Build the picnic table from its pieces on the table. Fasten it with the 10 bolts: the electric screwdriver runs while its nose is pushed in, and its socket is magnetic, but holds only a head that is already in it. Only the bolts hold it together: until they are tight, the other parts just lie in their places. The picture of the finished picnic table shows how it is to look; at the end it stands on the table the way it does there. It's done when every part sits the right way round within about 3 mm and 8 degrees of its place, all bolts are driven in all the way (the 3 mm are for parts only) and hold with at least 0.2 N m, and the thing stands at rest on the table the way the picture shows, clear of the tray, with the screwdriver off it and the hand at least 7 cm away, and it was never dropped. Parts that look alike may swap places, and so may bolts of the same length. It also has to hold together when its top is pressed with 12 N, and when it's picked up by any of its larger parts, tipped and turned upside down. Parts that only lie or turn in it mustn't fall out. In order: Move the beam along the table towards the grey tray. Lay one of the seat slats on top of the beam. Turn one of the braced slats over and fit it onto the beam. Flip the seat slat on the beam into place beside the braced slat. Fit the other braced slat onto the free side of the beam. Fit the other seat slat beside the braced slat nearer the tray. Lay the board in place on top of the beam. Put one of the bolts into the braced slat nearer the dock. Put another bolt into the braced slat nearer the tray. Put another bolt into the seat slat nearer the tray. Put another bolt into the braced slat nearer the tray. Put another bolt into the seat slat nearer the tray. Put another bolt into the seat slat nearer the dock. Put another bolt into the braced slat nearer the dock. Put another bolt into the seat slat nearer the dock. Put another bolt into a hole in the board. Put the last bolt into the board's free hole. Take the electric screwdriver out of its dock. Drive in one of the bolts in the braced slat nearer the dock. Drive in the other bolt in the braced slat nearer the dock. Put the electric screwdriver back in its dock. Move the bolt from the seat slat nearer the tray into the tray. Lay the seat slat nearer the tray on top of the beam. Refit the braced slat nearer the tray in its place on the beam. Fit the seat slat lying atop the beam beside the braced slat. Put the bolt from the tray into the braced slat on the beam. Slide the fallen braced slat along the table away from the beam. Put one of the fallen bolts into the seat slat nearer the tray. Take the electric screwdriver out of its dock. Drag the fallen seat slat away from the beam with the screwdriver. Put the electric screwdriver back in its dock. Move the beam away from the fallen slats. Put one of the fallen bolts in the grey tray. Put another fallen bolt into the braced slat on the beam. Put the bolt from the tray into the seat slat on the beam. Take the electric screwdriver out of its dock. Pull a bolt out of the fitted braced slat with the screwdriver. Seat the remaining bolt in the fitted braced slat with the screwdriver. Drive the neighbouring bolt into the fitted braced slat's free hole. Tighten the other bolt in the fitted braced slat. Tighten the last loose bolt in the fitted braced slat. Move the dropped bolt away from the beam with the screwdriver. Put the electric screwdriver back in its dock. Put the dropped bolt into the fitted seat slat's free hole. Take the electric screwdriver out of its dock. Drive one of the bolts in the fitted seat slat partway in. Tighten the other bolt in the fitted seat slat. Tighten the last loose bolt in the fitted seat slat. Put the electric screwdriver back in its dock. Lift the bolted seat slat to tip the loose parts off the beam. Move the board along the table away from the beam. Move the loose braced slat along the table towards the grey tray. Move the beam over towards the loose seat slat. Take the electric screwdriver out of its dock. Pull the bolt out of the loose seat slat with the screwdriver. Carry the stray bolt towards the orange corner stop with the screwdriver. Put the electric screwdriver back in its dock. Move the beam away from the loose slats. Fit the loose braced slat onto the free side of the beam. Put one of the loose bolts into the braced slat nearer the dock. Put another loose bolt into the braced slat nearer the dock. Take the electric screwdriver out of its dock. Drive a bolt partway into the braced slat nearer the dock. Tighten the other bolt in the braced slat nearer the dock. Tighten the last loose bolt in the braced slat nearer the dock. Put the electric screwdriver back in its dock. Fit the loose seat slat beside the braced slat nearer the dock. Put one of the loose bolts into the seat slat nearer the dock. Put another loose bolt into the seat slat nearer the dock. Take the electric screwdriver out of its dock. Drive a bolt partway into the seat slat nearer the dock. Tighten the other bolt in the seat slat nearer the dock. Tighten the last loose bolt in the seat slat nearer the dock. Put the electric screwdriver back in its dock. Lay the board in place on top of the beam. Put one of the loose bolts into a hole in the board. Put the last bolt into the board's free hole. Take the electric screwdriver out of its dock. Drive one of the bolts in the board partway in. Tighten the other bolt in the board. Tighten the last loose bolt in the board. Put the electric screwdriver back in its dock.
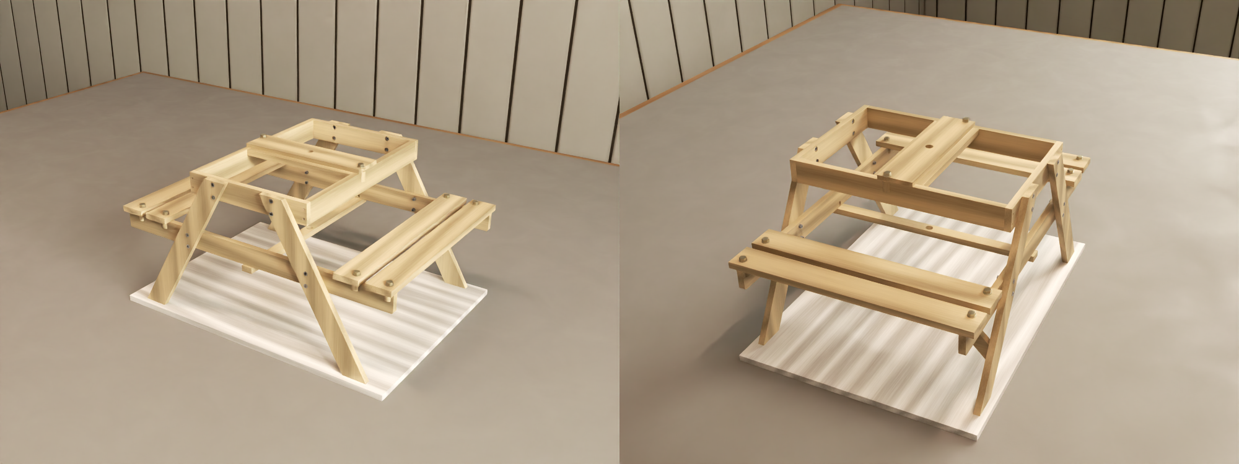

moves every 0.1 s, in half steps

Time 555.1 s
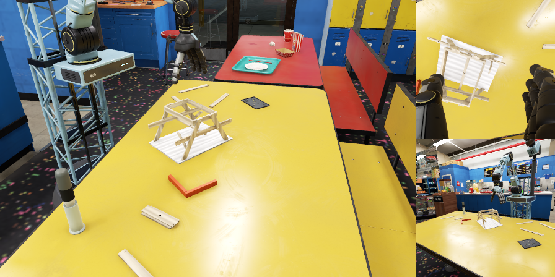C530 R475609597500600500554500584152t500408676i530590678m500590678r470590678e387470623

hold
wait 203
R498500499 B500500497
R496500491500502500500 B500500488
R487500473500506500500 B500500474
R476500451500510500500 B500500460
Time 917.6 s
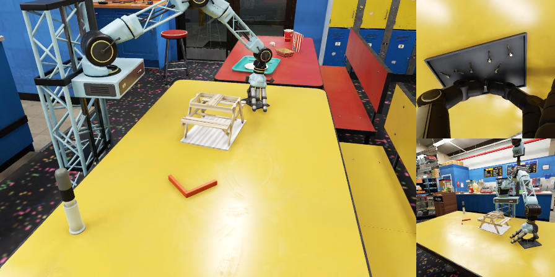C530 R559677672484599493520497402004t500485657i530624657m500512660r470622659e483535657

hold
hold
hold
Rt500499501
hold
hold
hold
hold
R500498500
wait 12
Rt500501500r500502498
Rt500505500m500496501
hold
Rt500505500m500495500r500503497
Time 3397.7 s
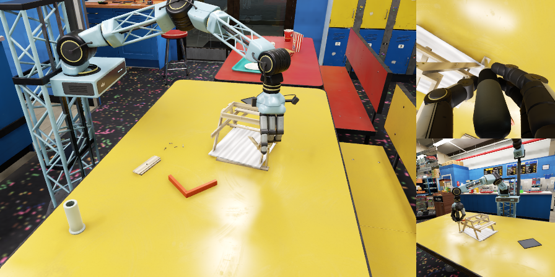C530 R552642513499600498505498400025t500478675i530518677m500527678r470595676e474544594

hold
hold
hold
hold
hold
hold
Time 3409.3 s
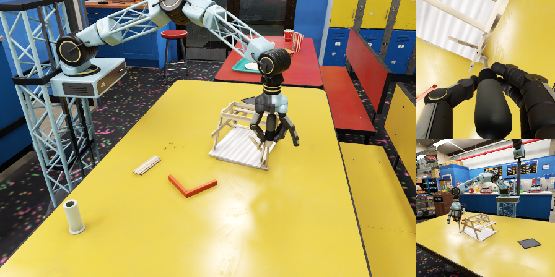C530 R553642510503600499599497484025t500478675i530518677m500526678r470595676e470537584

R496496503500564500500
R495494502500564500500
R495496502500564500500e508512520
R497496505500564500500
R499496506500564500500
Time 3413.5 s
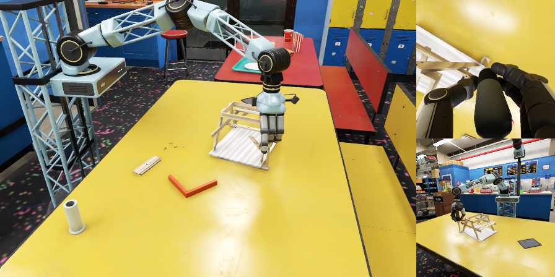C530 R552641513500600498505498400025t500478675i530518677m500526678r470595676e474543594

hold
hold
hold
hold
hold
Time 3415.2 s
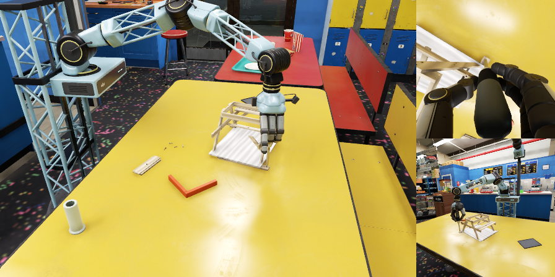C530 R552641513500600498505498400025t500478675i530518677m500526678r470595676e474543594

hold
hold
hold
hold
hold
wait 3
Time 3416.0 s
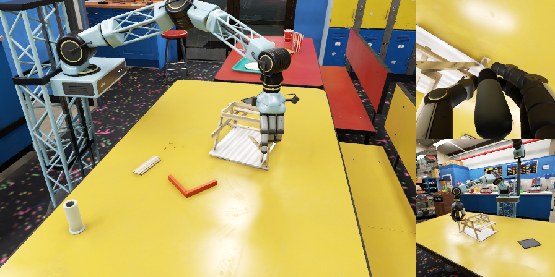C530 R552641513500600498505498400025t500478675i530518677m500526678r470595676e474543594

hold
R498498499
hold
hold
hold
hold
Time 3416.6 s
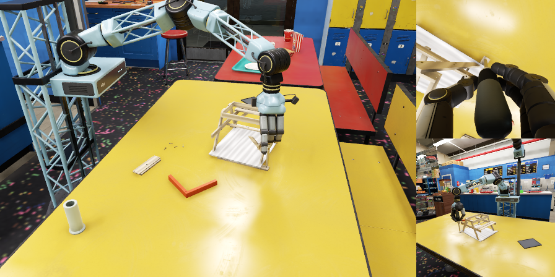C530 R552642513500600498505498400025t500478675i530518677m500526678r470595676e474543594

hold
hold
hold
hold
hold
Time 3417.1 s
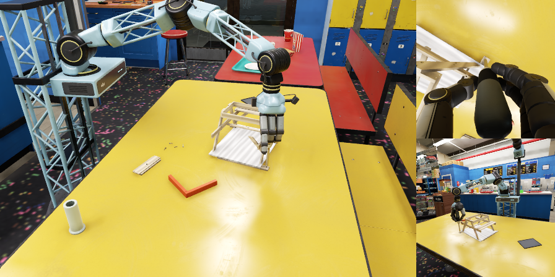C530 R552642513500600498505498400025t500478675i530518677m500526678r470595676e474543594

hold
hold
hold
R499498502
hold
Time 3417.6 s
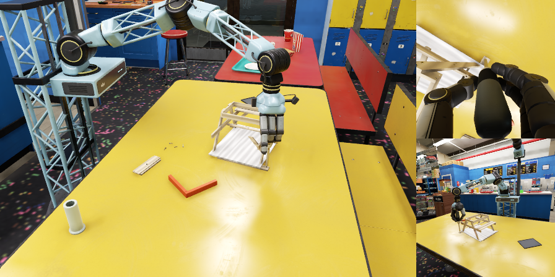C530 R552642513500600498505498400025t500478675i530518677m500526678r470595676e474543594

hold
hold
hold
hold
hold
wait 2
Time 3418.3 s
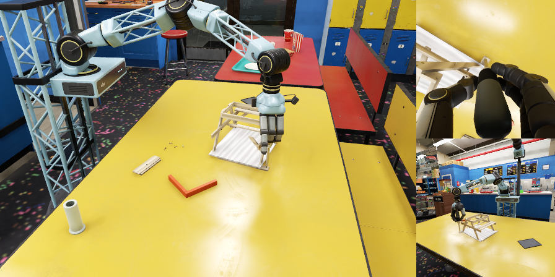C530 R552642513500600498505498400025t500478675i530518677m500526678r470595676e474543594

hold
hold
hold
hold
R500498500
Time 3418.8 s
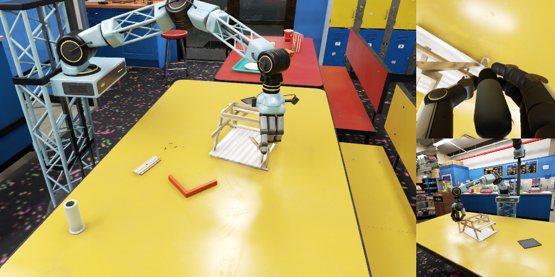C530 R552642513500600498505498400025t500478675i530518677m500526678r470595676e474543594

hold
hold
hold
hold
hold
hold
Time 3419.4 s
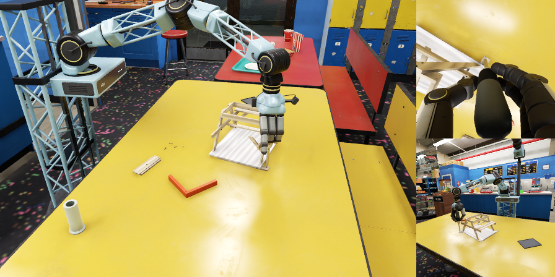C530 R552642513500600498505498400025t500478675i530518677m500526678r470595676e474543594

hold
hold
hold
hold
hold
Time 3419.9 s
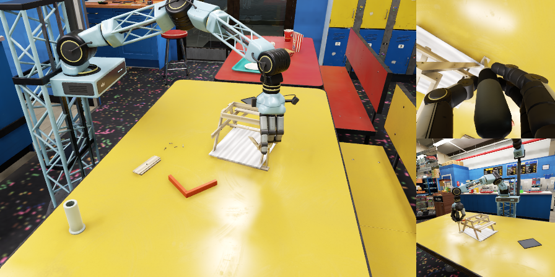C530 R552642513500600498505498400025t500478675i530518677m500526678r470595676e474543594

R498498499
R498500499
hold
hold
hold
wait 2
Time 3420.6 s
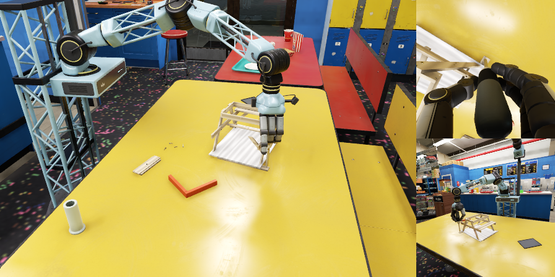C530 R552642513500600498505498400025t500479675i530518677m500526678r470595676e474543594

hold
hold
hold
hold
hold
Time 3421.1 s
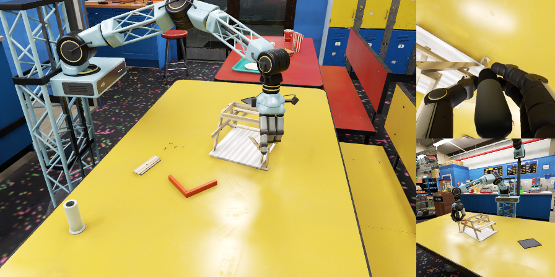C530 R552642513500600498505498400025t500479675i530518677m500526678r470595676e474543594

hold
hold
hold
hold
hold
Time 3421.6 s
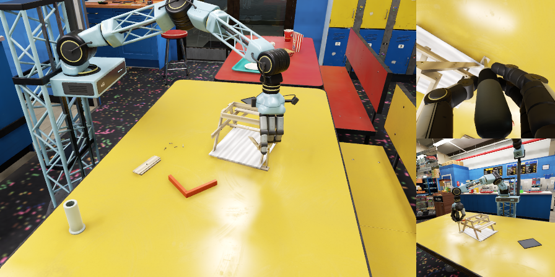C530 R552642513500600498505498400025t500479675i530518677m500526678r470595676e474543594

hold
hold
hold
hold
hold
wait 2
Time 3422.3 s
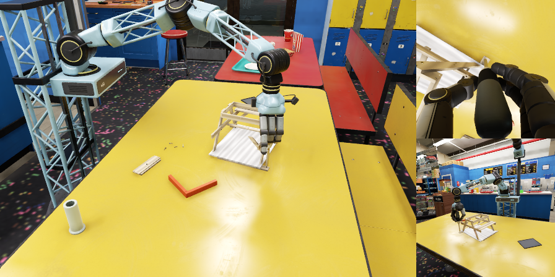C530 R552642513500600498505498400025t500479675i530518677m500526678r470595676e474543594

hold
Rm500477492
hold
hold
hold
hold
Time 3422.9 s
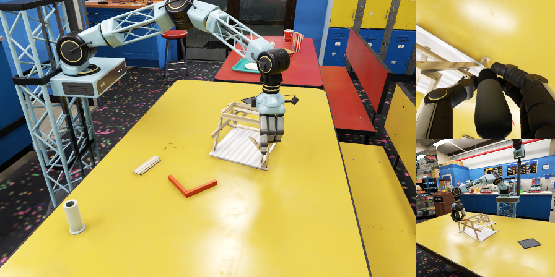C530 R552642513500600498505498400025t500478675i530518677m500526678r470595676e474543594

hold
hold
hold
hold
hold
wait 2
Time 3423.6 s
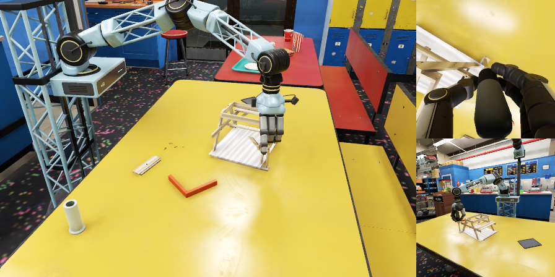C530 R552642513500600498505498400025t500478675i530518677m500526678r470595676e474543594

hold
hold
hold
hold
hold
hold
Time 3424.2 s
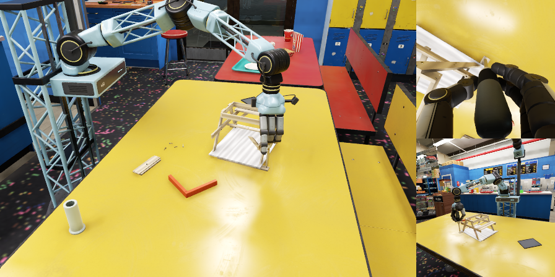C530 R552642513500600498505498400025t500478675i530518677m500526678r470595676e474543594

hold
hold
hold
hold
hold
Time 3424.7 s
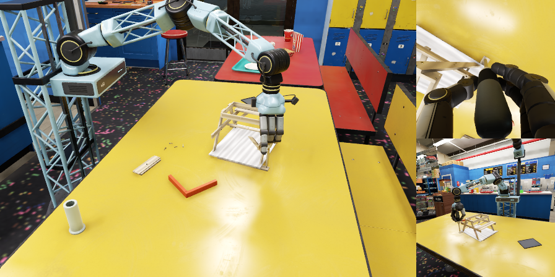C530 R552642513500600498505498400025t500478675i530518677m500526678r470595676e474543594

hold
hold
hold
hold
hold
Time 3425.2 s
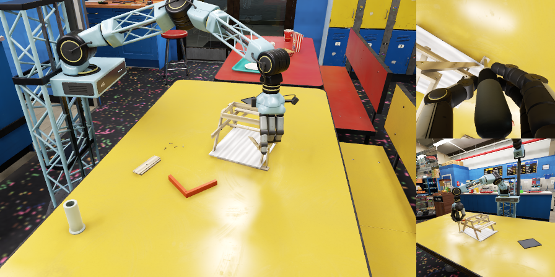C530 R552642513500600498505498400025t500478675i530518677m500526678r470595676e474543594

hold
hold
hold
hold
hold
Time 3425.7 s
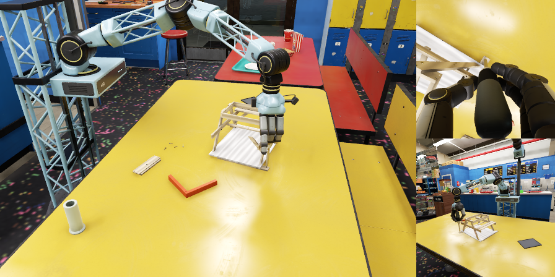C530 R552642513500600498505498400025t500478675i530518677m500526678r470595676e474543594

hold
hold
R500498500
R502496501
hold
R500494500
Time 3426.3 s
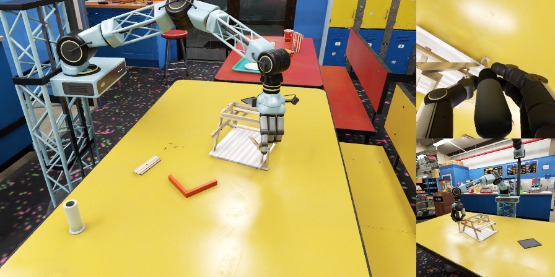C530 R552642513500600498505498400025t500478675i530518677m500526678r470595676e474543594

hold
R499494502m500477491
R499494502
hold
hold
hold
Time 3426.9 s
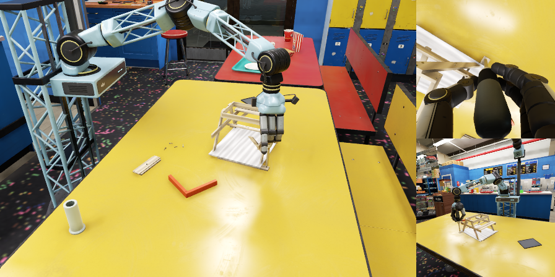C530 R552642513500600498505498400025t500478675i530518677m500526678r470595676e474543594

hold
hold
R500496500500502500500
R499496502500518500500e503510506
R499496502500536500500
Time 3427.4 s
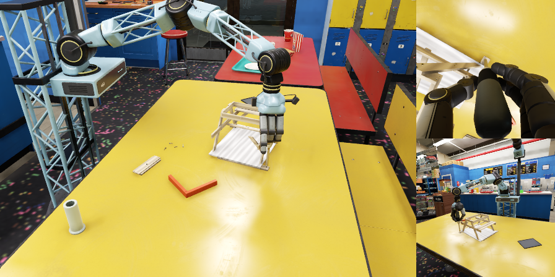C530 R552642513500600498499498400025t500478675i530518677m500526678r470595676e474544594

R500496504500544500500
R500494504500546500500
R500494504500546500500
R502496505500546500500
R502496505500546500500
